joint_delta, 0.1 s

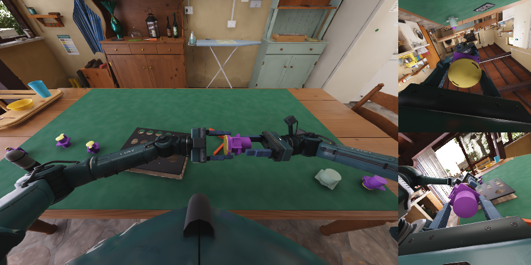R joints 61 69 -87 102 -1 56 -101, 398 -153 190, 0 100 0, 96 0 -26, 67. L joints 50 33 -74 104 -33 24 -120, 399 -95 189, 1 -100 1, 87 1 49, 68. Torso joints 354. Base. Head 0 44. Camera 112 0 526, 72 0 -70, 0 -100 0

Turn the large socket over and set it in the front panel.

R501510501493495515505500 L504510498506499502505490 B500500500
